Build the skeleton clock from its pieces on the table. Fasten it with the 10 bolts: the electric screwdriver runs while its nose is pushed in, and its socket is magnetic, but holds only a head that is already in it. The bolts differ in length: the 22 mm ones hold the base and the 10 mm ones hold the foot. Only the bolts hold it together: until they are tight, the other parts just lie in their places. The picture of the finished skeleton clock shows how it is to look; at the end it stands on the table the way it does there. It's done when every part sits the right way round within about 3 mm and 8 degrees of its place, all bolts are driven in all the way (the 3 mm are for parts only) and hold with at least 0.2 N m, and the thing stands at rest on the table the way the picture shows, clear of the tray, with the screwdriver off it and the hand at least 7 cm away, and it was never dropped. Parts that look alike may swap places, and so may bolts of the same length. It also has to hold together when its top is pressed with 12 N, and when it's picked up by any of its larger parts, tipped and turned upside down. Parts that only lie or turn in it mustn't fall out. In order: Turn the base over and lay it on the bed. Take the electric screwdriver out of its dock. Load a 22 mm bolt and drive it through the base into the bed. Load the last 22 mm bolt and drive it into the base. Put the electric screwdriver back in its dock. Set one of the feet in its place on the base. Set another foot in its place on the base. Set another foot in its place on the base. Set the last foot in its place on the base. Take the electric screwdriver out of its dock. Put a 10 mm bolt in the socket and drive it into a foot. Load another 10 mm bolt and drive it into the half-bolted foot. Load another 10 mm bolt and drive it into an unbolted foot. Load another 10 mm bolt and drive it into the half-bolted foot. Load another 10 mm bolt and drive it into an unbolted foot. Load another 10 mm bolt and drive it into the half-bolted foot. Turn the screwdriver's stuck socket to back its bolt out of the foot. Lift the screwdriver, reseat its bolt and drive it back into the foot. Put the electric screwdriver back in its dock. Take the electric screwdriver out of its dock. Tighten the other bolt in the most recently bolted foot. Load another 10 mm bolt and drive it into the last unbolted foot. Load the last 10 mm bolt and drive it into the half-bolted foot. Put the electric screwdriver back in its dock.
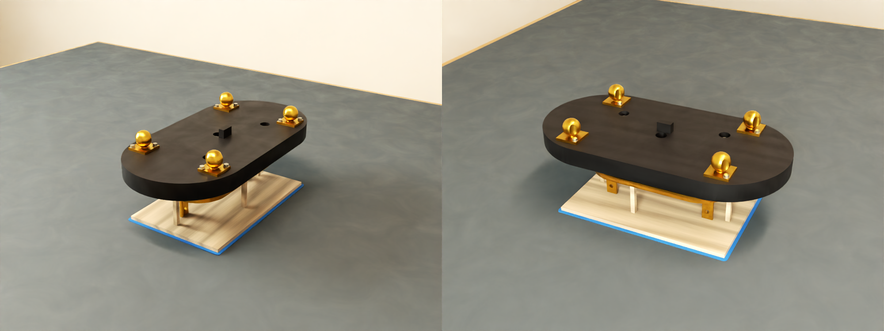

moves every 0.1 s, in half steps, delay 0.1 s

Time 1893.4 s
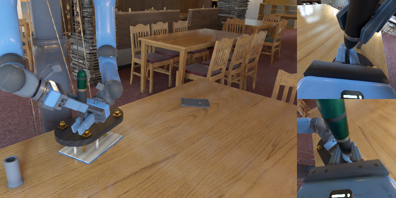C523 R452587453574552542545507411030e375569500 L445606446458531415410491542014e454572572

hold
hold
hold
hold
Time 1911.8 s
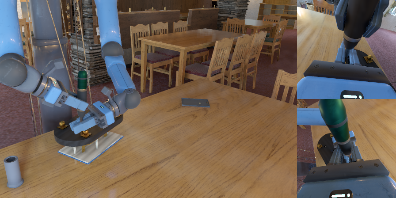C523 R451586453572556541546507411029e376569500 L441606448422524443440492579014e463565553

R505502505493500497500 L509498503496490499500
R505502507491500495500 L509500505494490499500
R505502505 L509500505494492501500
R504502499499502496500 L509500503500494500500
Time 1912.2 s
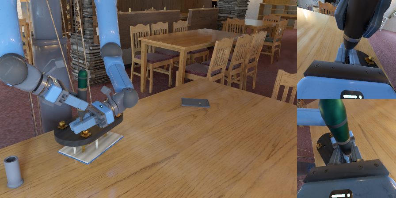C523 R451586454572557539545504411029e376569501 L442606448426523437434494575014e462567556

R503500495504500497500 L508500501506494501500
R505500495506500497500 L508502501508492499500
R505500495504500497500 L508500501506492499500
R504500499499500496500 L509500503502492500500
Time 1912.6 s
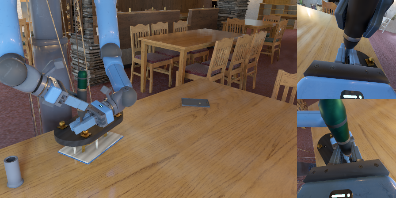C523 R451586453572556541546507411029e376569500 L442606447429525434431492572014e461568558

R505500505493502497500 L507498505496492501500
R503500508492502499500 L507498505494492501500
R503500506494500499500 L507500503496492501500
R502502500497500496500 L507500503500492500500
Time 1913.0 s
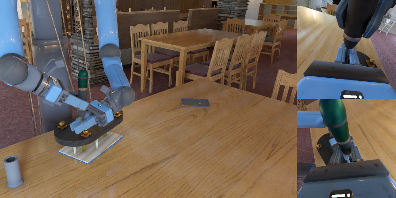C523 R451586454572558539545504411030e375569501 L442606447433523429427493568014e460569561

R501502496503500495500 L506502501504490499500
R503502493506502497500 L508502501508492499500
R503502495504502497500 L508502501506492499500
R504502499 L509500503502492500500
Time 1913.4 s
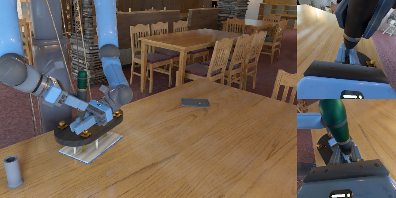C523 R451586453572556541545506411030e376569500 L443606447437526426423491563014e458570563

R505500503495500497500 L509500505496492501500
R505500507491500497500 L509498505494492501500
R505502505 L509498505496492501500
L509500503500492500500
